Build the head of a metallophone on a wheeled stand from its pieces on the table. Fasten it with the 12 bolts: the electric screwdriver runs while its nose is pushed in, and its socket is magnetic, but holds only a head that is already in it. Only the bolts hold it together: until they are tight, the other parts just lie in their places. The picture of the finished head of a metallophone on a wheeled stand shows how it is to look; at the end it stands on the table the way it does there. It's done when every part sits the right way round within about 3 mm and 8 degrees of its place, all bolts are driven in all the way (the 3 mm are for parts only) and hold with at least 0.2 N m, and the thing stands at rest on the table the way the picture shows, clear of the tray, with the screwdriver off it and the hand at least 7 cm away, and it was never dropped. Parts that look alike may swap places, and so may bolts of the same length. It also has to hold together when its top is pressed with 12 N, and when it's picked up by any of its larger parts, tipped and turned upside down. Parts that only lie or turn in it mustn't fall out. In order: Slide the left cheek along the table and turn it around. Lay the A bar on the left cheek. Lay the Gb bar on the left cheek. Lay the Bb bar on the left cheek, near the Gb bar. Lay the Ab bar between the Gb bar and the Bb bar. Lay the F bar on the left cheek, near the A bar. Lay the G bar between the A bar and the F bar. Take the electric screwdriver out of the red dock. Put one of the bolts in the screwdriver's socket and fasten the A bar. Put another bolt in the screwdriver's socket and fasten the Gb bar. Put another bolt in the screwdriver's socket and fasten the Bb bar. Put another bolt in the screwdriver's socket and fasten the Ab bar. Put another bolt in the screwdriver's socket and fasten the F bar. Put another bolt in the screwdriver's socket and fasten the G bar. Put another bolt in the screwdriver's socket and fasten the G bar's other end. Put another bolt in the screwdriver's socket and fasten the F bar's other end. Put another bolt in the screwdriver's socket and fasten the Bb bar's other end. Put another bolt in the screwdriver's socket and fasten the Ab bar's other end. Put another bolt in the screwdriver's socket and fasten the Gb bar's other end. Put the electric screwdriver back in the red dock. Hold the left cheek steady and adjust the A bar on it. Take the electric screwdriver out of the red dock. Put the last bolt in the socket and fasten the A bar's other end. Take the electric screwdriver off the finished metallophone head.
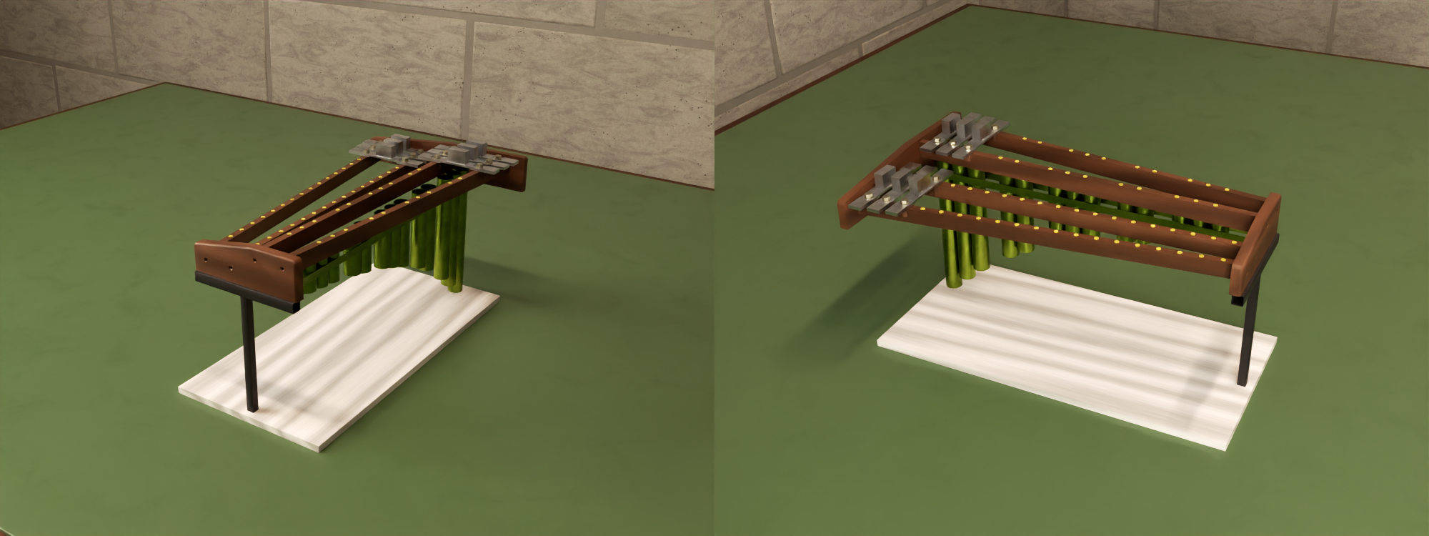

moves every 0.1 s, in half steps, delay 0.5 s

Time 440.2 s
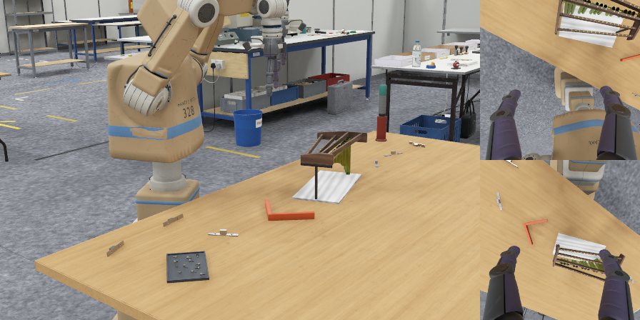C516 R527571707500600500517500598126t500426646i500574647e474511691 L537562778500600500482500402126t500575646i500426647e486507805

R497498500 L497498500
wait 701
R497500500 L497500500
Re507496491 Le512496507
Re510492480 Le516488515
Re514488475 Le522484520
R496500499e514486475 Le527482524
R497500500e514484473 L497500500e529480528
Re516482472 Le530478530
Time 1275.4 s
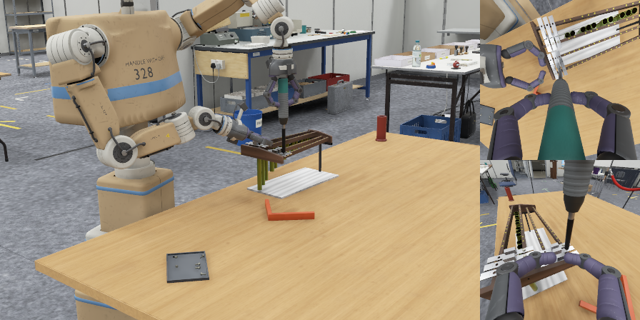C516 R524613708585541533537499407010t500487630i500513631e418603654 L535586708500600501586499550023t500522630i500481630e512499756

L496498499
hold
hold
hold
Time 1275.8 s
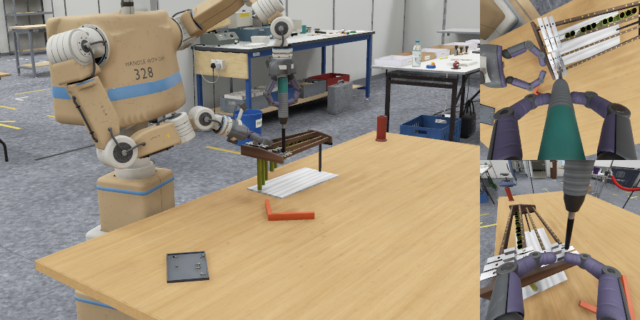C516 R524613708585541533537499407010t500487630i500513631e418603654 L535586708500600501586499550024t500522630i500481630e512499756

hold
hold
hold
hold
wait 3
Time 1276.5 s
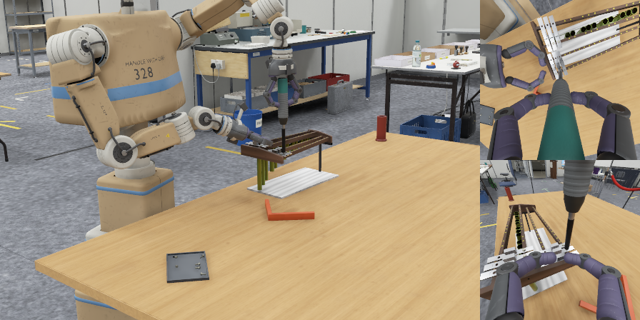C516 R524613708585541533537499407010t500487630i500513631e418603654 L535586708500600501586499550023t500522630i500481630e512499756

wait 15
L497496500
L496494499
L496492499
L496494499
L497498500
L497500500
L497500500
hold
hold
hold
hold
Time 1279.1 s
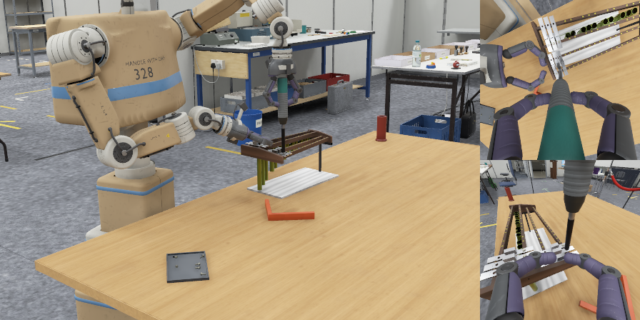C516 R524613708585541533537499407010t500487630i500513631e418603654 L535587708500600501586499550023t500522630i500481630e512499756

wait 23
L497502500
L497504500
L497504500
L497506500
hold
L497504500
hold
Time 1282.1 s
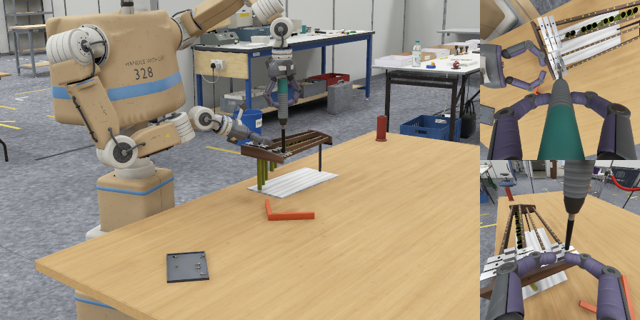C516 R524613708585541533537499407010t500487630i500513631e418603654 L535587708500600501586499550024t500522630i500481630e512499756

hold
hold
hold
hold
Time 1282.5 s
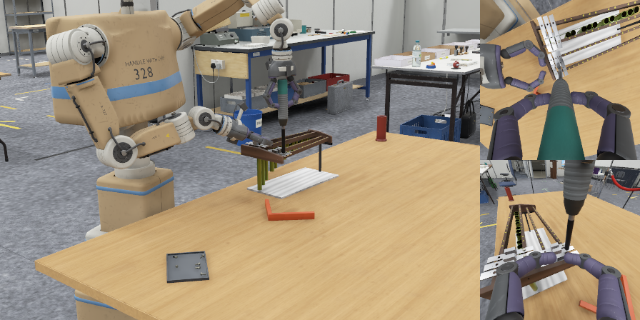C516 R524613708585541533537499407010t500487630i500513631e418603654 L535587708500600501586499550024t500522630i500481630e512499756

hold
hold
hold
hold
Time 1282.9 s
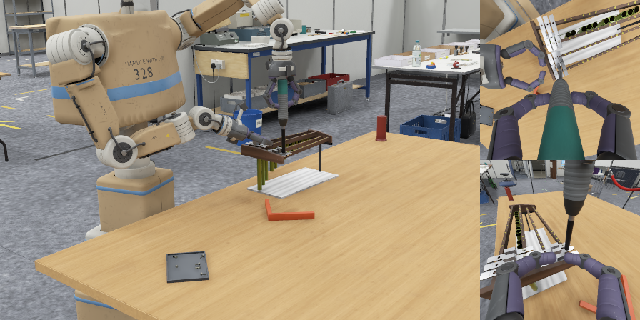C516 R524613708585541533537499407010t500487630i500513631e418603654 L535588708500600501586499550024t500522630i500481630e512499756

hold
L497502500
hold
hold
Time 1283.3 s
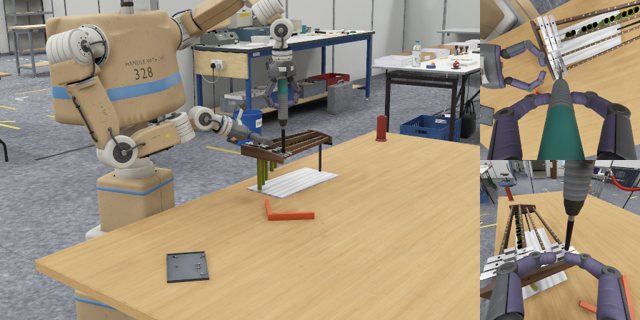C516 R524613708585541533537499407010t500487630i500513631e418603654 L535588708500600501586499550024t500522630i500481630e512499756

hold
hold
hold
hold
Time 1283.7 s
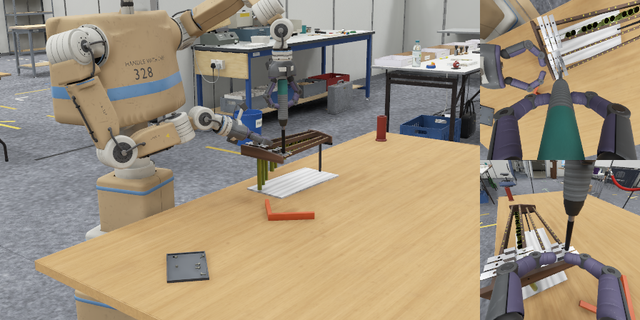C516 R524613708585541533537499407010t500487630i500513631e418603654 L535588708500600501586499550024t500522630i500481630e512500756

hold
hold
hold
hold
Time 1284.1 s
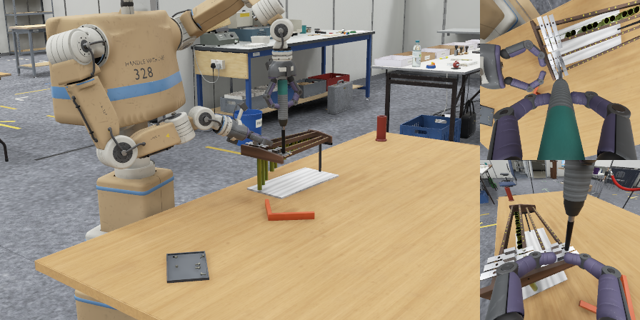C516 R524613708585541533537499407010t500487630i500513631e418603654 L535588708500600501586499550024t500522630i500481630e512500756

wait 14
L497504500
L497508500
L497512500
L497512500
L497512500i500520489
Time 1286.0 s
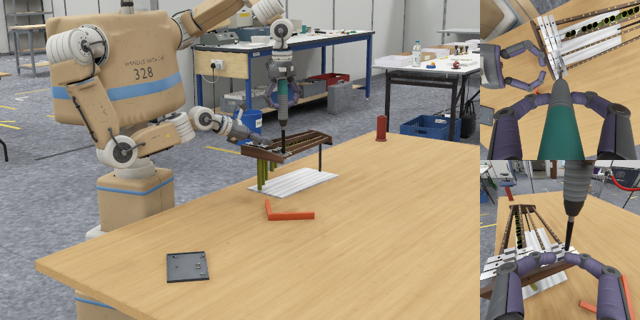C516 R524613708585541533537499407010t500487630i500513631e418603654 L535588708500600501586499550024t500522630i500481630e512500756

L499514502
L499516502
Li500520490
hold
